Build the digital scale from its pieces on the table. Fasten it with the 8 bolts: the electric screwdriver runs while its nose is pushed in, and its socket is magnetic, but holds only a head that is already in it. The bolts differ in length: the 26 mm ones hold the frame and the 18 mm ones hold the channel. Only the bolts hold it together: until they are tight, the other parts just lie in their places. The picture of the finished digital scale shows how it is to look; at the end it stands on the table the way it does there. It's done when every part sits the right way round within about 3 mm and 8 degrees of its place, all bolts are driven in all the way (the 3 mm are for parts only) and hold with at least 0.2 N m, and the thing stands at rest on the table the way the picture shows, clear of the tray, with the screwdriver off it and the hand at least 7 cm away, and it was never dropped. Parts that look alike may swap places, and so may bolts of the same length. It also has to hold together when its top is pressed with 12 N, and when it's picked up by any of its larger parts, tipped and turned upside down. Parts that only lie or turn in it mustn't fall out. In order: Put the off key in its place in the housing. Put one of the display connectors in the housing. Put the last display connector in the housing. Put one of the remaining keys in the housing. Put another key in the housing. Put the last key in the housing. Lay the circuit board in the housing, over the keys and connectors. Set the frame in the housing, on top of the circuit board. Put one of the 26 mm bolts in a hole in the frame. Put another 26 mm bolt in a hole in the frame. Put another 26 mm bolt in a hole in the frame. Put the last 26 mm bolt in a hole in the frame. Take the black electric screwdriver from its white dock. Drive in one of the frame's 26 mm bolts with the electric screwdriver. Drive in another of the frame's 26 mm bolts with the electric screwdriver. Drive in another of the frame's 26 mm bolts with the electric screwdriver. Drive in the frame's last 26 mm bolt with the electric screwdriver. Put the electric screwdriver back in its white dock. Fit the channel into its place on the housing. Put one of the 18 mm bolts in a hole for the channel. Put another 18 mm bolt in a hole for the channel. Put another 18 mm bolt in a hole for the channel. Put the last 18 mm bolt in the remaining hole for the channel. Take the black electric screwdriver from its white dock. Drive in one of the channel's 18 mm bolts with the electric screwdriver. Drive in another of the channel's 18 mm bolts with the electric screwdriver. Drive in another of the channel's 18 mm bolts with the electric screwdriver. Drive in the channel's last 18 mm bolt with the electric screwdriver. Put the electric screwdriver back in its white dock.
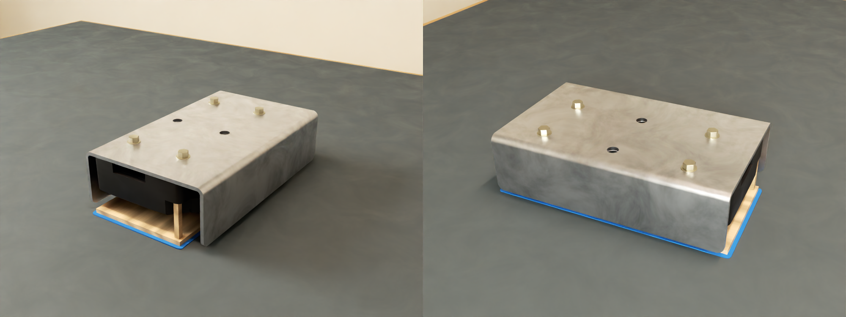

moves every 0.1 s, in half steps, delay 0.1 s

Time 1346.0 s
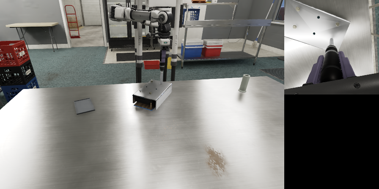C528 R529577491500600500493500600031e459516548

R500508500
hold
R502508499
hold
hold
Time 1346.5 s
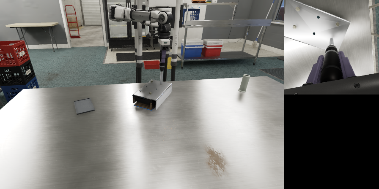C528 R529577491500600500493500600031e459516548

hold
R499508498
hold
hold
R502508499
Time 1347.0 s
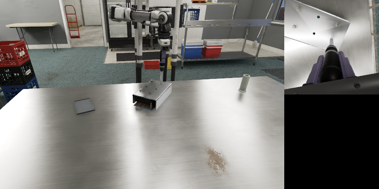C528 R529577491500600500492500600030e459516548

hold
hold
hold
hold
R501508497
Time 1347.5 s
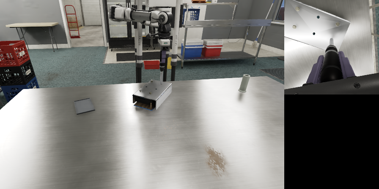C528 R529577491500600500493500600030e459516548

hold
hold
hold
hold
hold
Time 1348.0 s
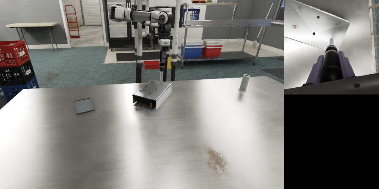C528 R529577491499600500493500600030e459516548

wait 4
R500492500
R500470500
R493456504e497478515
R485448510
R463464524
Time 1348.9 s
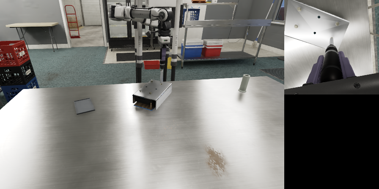C528 R528571492500600500493500600030e459513551

R444484536
R450502533e473504557
R468510521
R488510508
R496508502
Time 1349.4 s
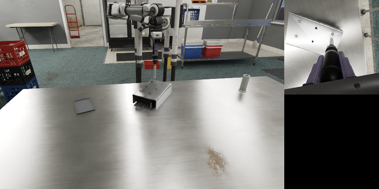C528 R518569498500600500493500600030e453514561

hold
R500500500
hold
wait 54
R498500501
R496502500
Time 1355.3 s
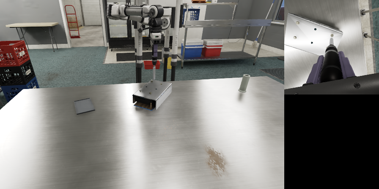C528 R518570498500600500493500600030e453514561

R494506501
R492506502
R490506503
R488506504
R491506505
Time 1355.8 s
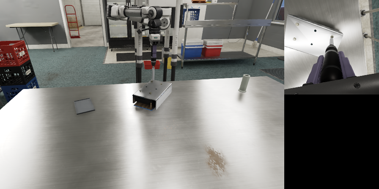C528 R516572499500600500493500600030e452515563

R495504503
R496502502
R498502501
hold
R500500500
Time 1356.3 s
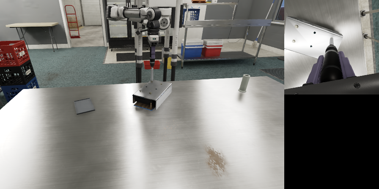C528 R515573499500600500493500600030e452516564

R499500498
hold
R500502500
R500502500
R500504500
R499506498
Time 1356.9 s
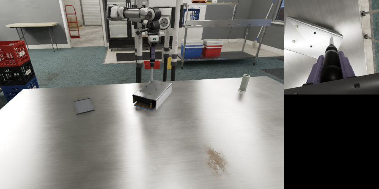C528 R515574499500600500493500600030e452516564

hold
R500508500
R500510500
R500510500
R500510500
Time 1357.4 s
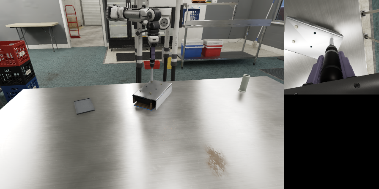C528 R515574499500600500493500600030e452517564

R502512499
R499512498
R500510500
hold
R500508500e500496500
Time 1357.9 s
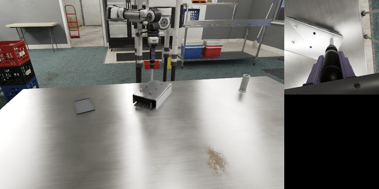C528 R515576499500600500493500600030e452517564

R500510500
hold
hold
hold
R500508500
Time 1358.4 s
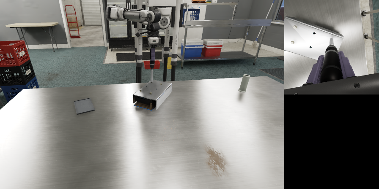C528 R515576499500600500493500600030e452517564

hold
R500508500
hold
R500508500
hold
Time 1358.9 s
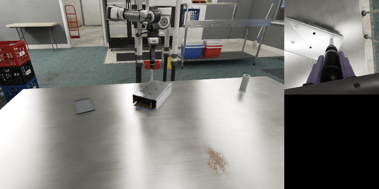C528 R515576499500600500493500600030e451517564

R500508500
hold
R501508497
hold
hold
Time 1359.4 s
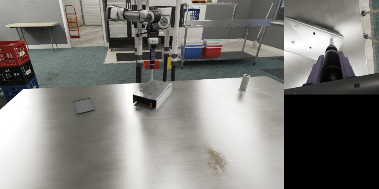C528 R515577499500600500493500600030e452517563

R500508500
R500508500500500500500
hold
hold
hold
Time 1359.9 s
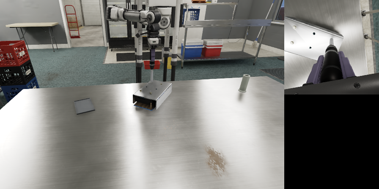C528 R515577499500600500493500600030e452517563

hold
R500508500
hold
R500508500
hold
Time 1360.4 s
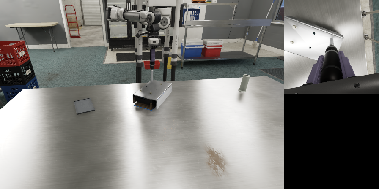C528 R515577499500600500492500600030e452517563

hold
R500508500
hold
hold
R500508500
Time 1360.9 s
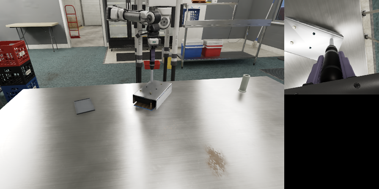C528 R515577499500600500492500600030e452517563

hold
R500510500
hold
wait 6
R500502500
R499482498
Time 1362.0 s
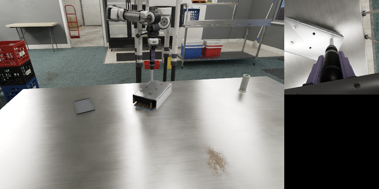C528 R515577499500600500493500600030e452517563

R498460496
R494444489e506472499
R489444474
R476464445
R463484420e515498463
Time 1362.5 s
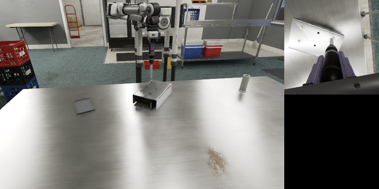C528 R512566493500600500492500600030e453513561

R457496408
R458500407e523504452
R461506412
R466512421
R474516441
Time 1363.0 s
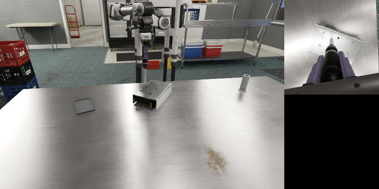C528 R502567470500600501492499600030e459515549

R486518464e510506479
R496512484
R499506494
hold
hold
